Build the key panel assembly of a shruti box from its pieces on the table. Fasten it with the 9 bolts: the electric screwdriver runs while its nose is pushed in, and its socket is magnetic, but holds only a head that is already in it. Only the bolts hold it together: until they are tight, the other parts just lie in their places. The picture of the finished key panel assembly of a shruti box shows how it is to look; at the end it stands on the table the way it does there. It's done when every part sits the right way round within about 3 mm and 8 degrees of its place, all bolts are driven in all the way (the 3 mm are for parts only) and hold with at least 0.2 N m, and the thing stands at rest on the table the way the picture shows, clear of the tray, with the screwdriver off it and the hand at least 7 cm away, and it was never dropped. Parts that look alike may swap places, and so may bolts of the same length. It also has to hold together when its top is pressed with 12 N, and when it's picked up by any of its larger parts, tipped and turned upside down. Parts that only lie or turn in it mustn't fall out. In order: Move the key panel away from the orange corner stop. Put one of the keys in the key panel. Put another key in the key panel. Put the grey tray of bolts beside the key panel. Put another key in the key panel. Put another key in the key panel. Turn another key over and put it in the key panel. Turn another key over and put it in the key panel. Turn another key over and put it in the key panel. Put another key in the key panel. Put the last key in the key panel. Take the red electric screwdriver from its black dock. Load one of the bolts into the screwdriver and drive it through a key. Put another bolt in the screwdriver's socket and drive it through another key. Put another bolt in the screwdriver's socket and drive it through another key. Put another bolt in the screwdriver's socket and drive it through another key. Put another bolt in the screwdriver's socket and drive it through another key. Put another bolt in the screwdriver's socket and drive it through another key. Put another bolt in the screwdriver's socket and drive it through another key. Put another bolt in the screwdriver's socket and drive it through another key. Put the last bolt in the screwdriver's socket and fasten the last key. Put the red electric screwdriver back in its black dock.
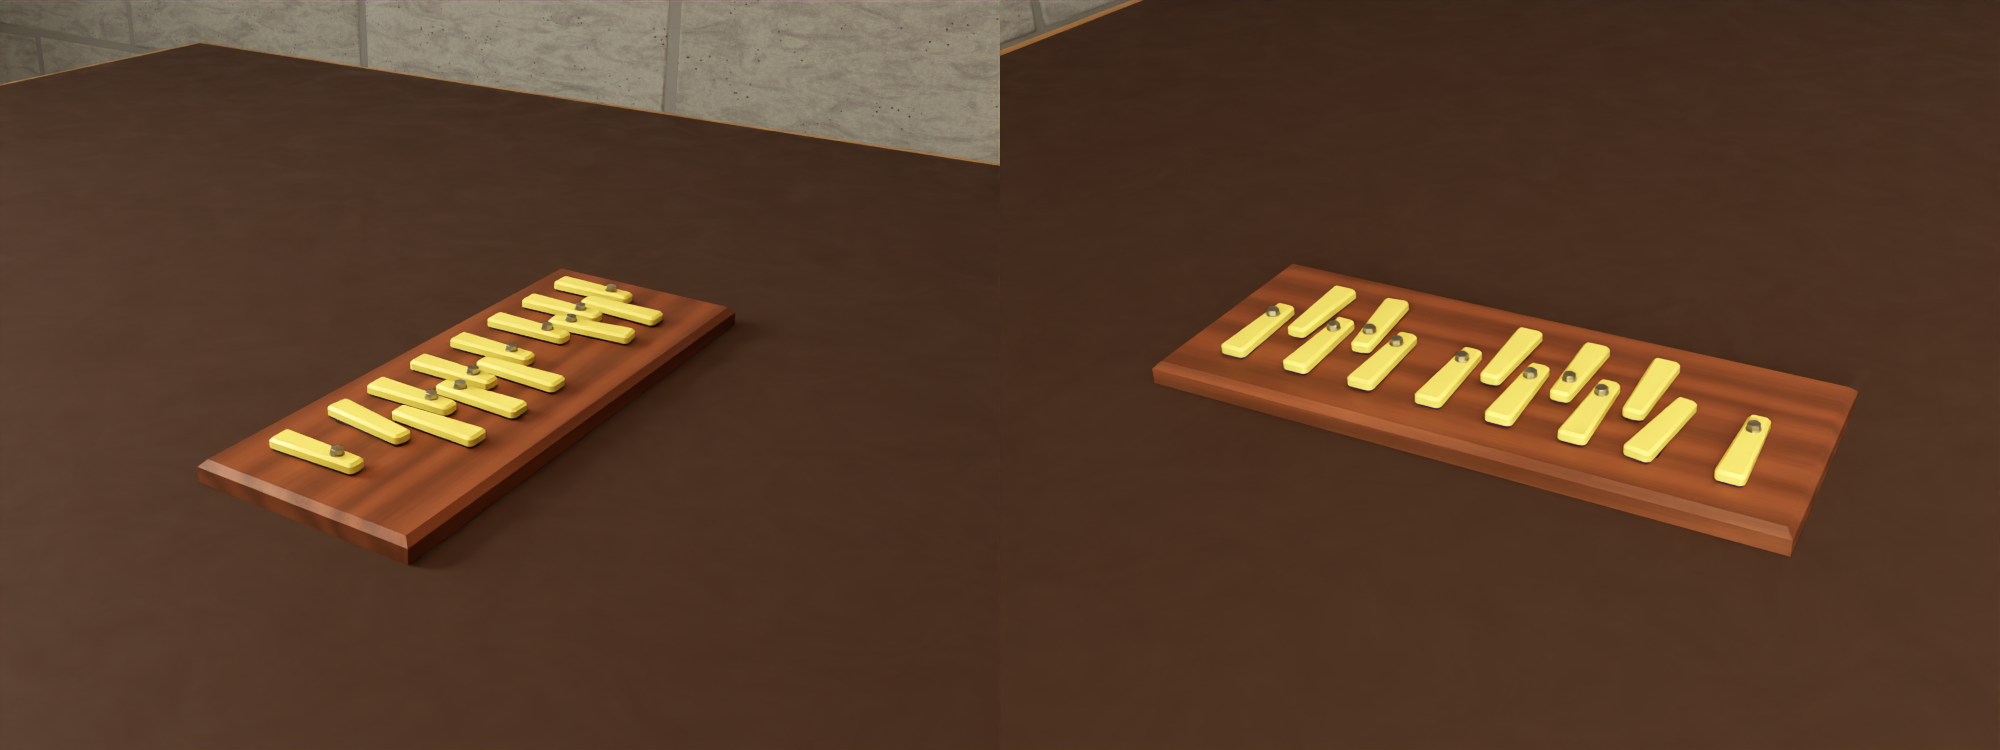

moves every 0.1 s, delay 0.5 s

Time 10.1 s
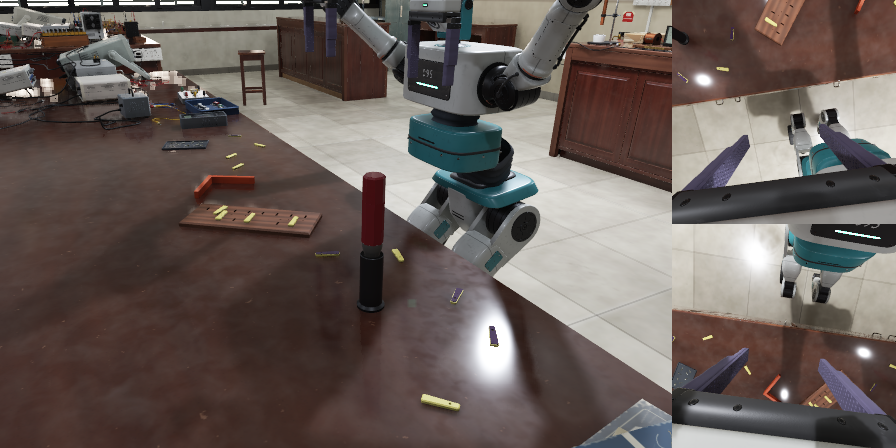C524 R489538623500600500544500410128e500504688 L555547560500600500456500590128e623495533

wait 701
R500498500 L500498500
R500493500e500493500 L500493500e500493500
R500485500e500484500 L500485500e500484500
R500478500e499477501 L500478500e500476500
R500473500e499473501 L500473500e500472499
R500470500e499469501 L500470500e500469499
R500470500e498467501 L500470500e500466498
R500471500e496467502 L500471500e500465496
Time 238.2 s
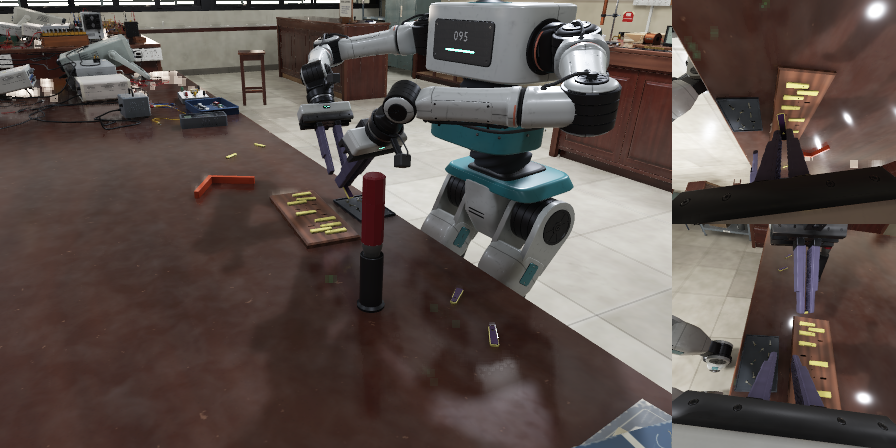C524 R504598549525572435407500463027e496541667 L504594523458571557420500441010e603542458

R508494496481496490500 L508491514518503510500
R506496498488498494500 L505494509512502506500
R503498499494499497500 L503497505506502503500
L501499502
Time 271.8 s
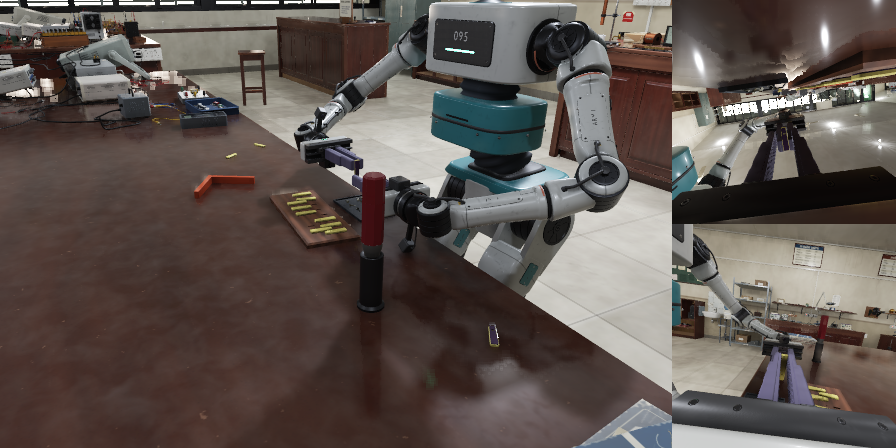C524 R513591542549500413413501451012e511573666 L516597537451500587413500451027e621578474

R493510503518483521500 L521506456482508493500e496472486
R492509503516483522500 L520505456482508494500
R491509502515483523500 L520506455481509495500
R490509502513483523500 L520507455481509495500
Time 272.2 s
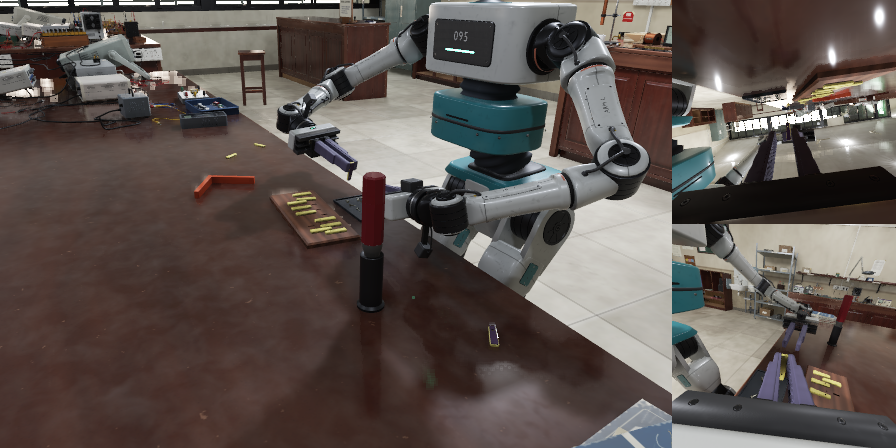C524 R510594545563530428425500434012e500562660 L523599520459519589409500459027e623568466

R490508503511482524500 L520507453481508495500
R489507503510482525500 L519507453481508496500
R488506502508482526500 L518507452481509497500
R487506502506483526500e499477480 L519506451481509497500
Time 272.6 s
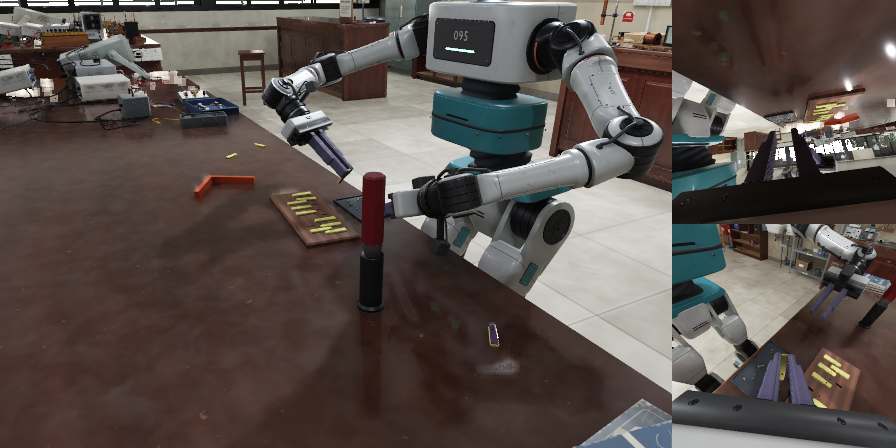C524 R507598546563565458445500417012e492550644 L532602501473546585404499470027e622557460

R487506501505483526500 L519505451481508498500
R485507501502480522500 L519503451481508499500
R483509501500477516500 L518503451481509499500
R482511503499474508500 L517503451480508500500
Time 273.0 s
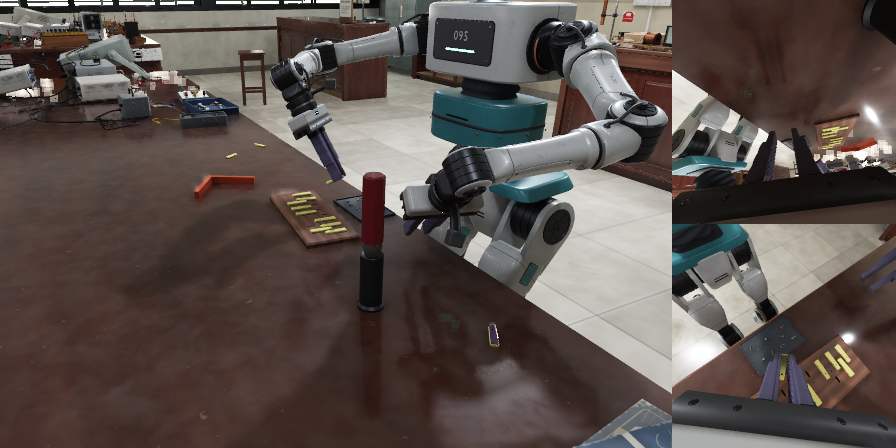C524 R503602547542590486469500405012e490539630 L541605481487570570402499483027e620550458

R483512505500473503500 L517503451480508500500
R487515506500479500500 L517503451480508501500
R492517503500488500500 L518503451481508502500
R495516501 L516503456482508502500
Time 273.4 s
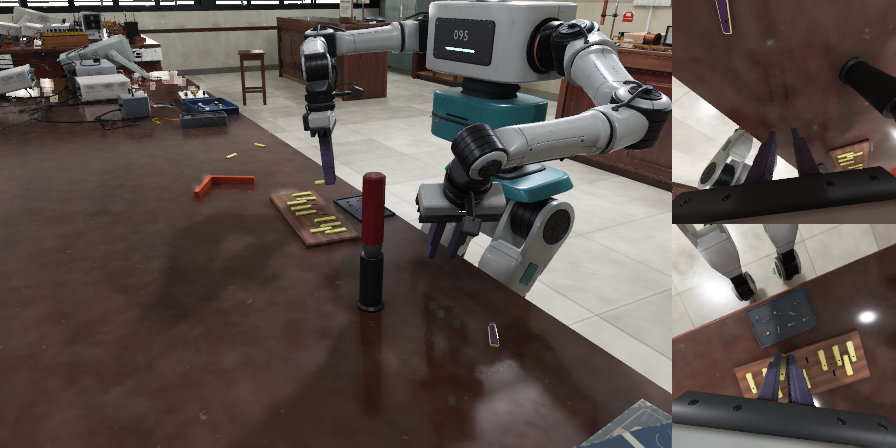C524 R496605548508600500496500400012e490531623 L550608459497587549400499495027e620544456

R498514500500499500500 L513504462485507502500
R500509500 L508507475491504501500
L503510490496501500500
R500500500 L500508499
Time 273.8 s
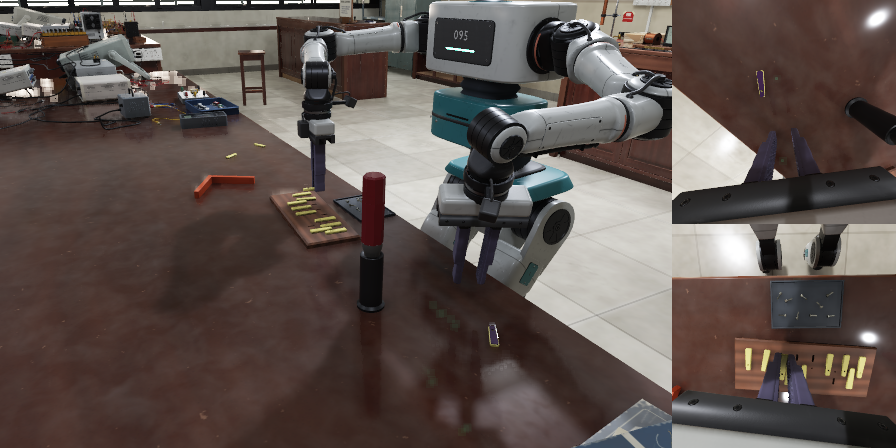C524 R489610550501600500533500405012e489533624 L558609438501598522400500508027e624540455

hold
L500500500
hold
hold
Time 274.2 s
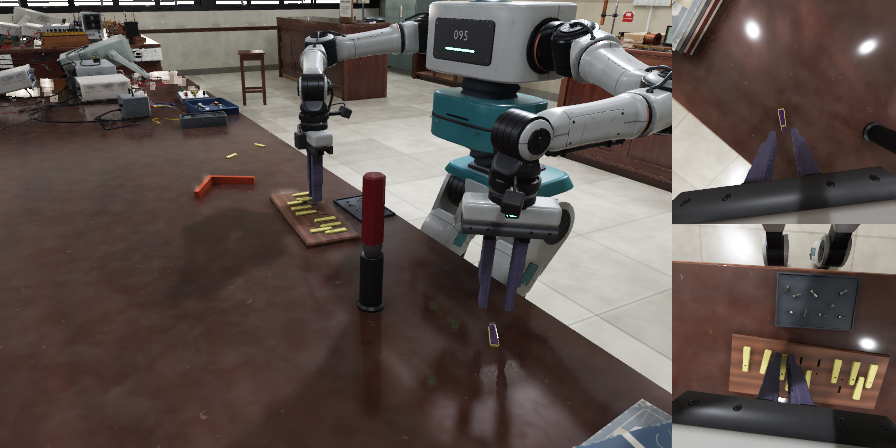C524 R488616550501600500536500407012e490536624 L564611421500600501402500517027e630539455

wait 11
R500502500
R500504501
R501506501
R501505501
R500504500
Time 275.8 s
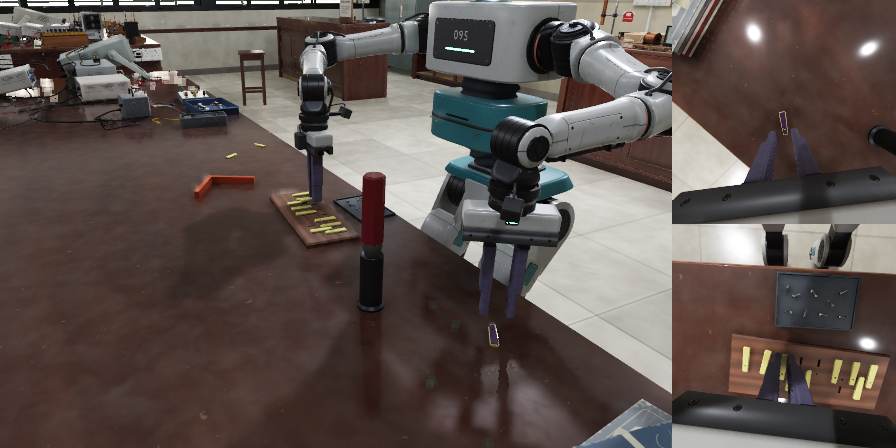C524 R488616550501600500536500407012e490536624 L564613421500600500402500517027e630539455

R499504500
hold
R500501499
hold
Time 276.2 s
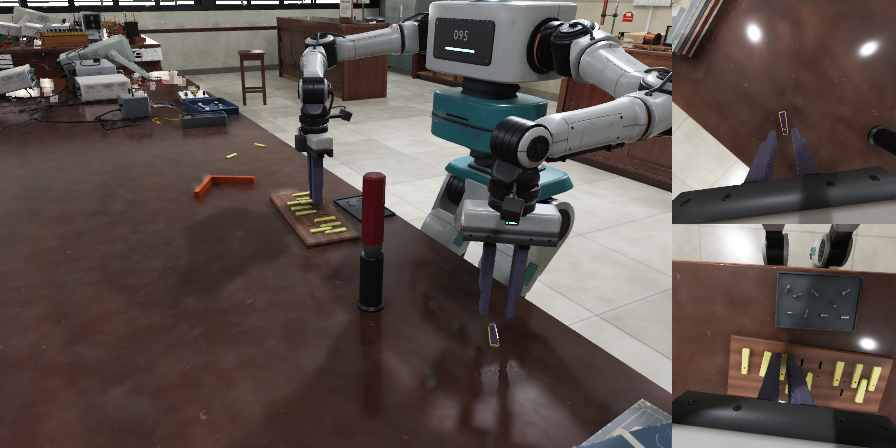C524 R488618550501600500536500407012e490536624 L564613421500600500402500517027e630539455

hold
hold
hold
hold
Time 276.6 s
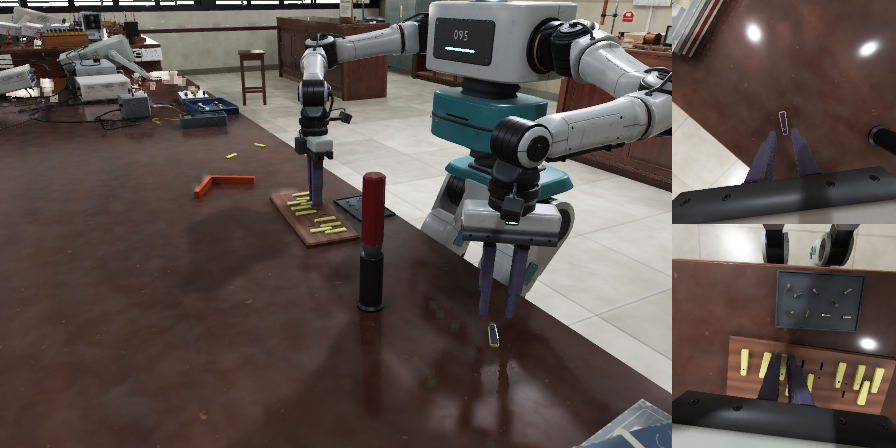C524 R488619550501600500536500407012e490537624 L564613421500600500402500517027e630539455

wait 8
R500501500500499500514
R500501500500499500508
hold
hold
hold
hold
hold
hold
